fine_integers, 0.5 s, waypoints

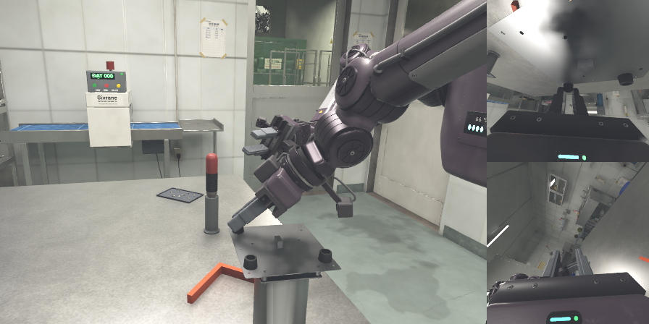R 473 -264 308, 79 61 6, 32 -32 -89, 30. L 549 -84 218, 62 -36 -70, 50 86 0, 17. Base. Camera 681 396 447, -26 -93 -25, -96 27 3
47345,-26373,30777,-15707,3597,-10998,3012,54943,-8414,21831,6147,22838,-2562,1709,0,0,0

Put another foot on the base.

47378,-26312,30695,-15725,3640,-11070,3012,54750,-8360,21231,6151,22839,-2564,0,6,22,-2
